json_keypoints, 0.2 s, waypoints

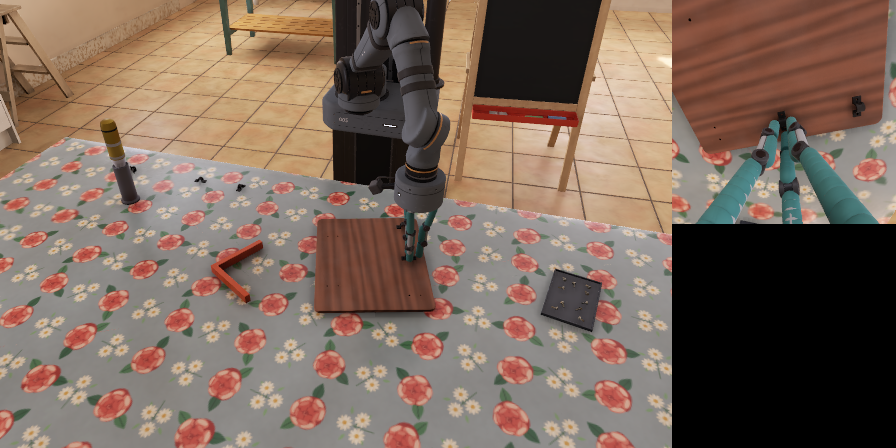R 519 247 29, 2 0 -100, -67 -75 -1, 14. Base. Camera 1396 363 766, -76 -25 -60, -31 95 -1
{"arm": {"points": [517.3, 247.4, 149.2, 530.9, 260.0, 29.4, 508.0, 234.4, 29.1]}, "base": [0.0, 0.0, 0.000]}

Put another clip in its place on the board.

{"arm": {"points": [517.5, 247.5, 147.4, 535.6, 265.3, 27.6, 503.3, 229.2, 27.2]}}
